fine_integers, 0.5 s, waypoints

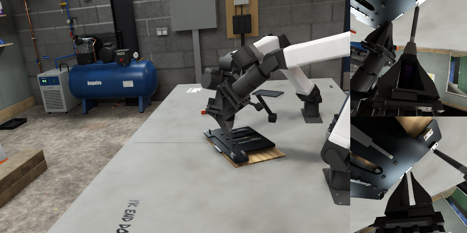R 391 85 75, 22 27 -94, 4 96 29, 11. L 380 167 168, 72 -30 -63, 38 92 0, 30. Camera 276 1222 540, 25 -91 -32, -97 -23 -10
39073,8468,7469,1115,28965,4158,1085,38035,16728,16837,4402,22163,-2136,2972

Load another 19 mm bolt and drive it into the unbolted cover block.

39073,8475,7470,1120,28975,4147,1085,38121,16691,16331,4432,22314,-2109,1925
